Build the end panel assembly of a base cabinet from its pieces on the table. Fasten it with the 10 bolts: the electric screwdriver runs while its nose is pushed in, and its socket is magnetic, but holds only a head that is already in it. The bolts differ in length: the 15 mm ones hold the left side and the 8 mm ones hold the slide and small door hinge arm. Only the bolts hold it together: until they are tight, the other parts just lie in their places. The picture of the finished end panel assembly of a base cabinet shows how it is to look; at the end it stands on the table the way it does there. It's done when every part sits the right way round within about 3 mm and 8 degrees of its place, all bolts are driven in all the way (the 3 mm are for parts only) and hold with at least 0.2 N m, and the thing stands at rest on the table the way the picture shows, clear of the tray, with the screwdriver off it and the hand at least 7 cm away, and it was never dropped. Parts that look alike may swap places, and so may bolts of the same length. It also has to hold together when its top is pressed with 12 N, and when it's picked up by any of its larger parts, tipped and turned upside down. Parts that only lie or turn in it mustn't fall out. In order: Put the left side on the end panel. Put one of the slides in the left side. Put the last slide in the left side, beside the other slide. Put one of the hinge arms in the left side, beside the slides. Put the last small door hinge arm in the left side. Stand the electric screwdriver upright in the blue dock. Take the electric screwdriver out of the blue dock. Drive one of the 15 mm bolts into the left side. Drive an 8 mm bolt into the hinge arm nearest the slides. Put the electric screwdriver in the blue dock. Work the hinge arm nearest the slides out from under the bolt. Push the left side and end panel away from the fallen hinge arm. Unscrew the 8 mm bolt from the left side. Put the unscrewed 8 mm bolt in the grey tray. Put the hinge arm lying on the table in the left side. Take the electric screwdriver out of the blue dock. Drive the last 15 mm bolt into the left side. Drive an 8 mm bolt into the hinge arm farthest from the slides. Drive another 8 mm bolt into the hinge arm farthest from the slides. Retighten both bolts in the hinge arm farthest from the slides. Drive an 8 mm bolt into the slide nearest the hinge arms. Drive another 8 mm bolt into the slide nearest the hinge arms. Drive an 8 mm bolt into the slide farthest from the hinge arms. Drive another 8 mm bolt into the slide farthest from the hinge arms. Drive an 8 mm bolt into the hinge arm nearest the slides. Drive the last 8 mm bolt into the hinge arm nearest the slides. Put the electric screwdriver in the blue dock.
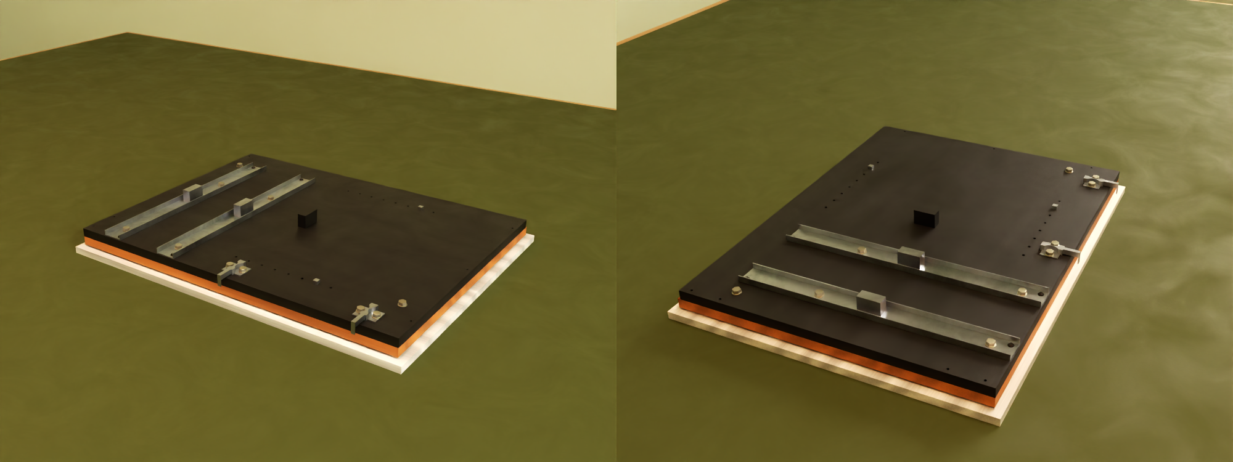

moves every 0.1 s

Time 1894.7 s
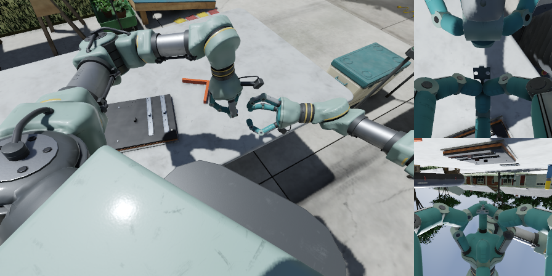C559 R531611342404521521471451418041t500471632i525514632m476514633e612574267 L517614345519598495529489405001t500509632i508494633m495496631e436568350 E530559

hold
R499499498500500501500t500501500m501499500 Li496505496m502502498
R497500499t500506498i492495496m508495496
R494501499500499503500t500512495i485491491m515491491
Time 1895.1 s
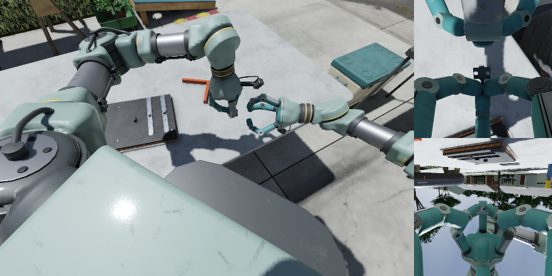C559 R531612342404520521472451418033t500475631i521512631m479512631e611575267 L517614345519598495529489405001t500509632i508494633m495497631e436568350 E530559

R491502500500499505500t500518490i477487483m523487483
R488503501499499506500t500515492i482490488m518489487
R485504501499499507500t500514494i485491491m515491490
R485503502499499507500t500509498i488494496m512494495
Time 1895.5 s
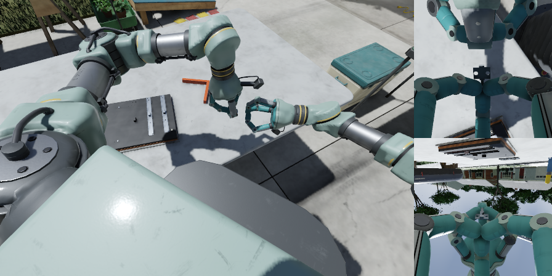C559 R528613342403515519475449418001t500489624i507503622m493502622e609578269 L517614345519598495529489405001t500509632i508494633m495497631e436568350 E530559

R485503501t500508499i489495496m512495495
R487502501500499504500t500492507i509506508m491506508
R488500500t500491506i509507507
R491500500
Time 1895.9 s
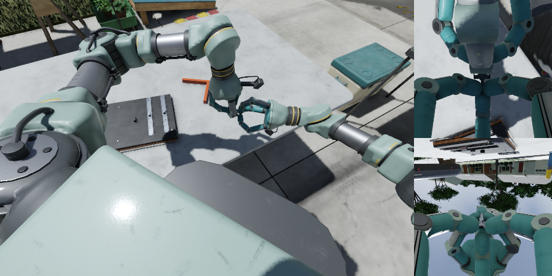C559 R523614343402511518479447418009t500486630i511506629m489505630e605582270 L517614345519598495529489405001t500509632i508494633m495497631e437568350 E530559

R492499500
Rt500499501i502501501m498502501
hold
Lt500497499
